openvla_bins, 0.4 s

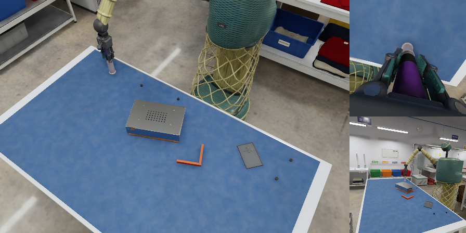R -435 -398 1809, -1 59 81, -84 -45 32, 34. Base. Camera 2132, -1 -59 -81

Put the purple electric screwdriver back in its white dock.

128 129 128 128 128 128 127 128 128 128
